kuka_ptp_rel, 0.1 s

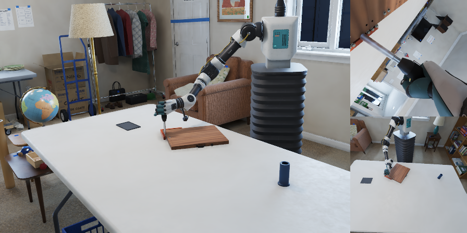R joints -7 45 56 -81 -35 53, 377 -717 157, 3 -100 -6, 100 3 -2, 0, tips 35 64 102, 20 38 68, 6 37 67, -9 34 62, -23 34 57. Torso joints 420. Base. Camera 2206 -254 692, -94 -17 -29, -17 98 -4

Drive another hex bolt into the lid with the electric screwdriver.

PTP_REL {A1 -0.56, A2 0.38, A3 1.15, A4 1.53, A5 -0.27, A6 -1.24}
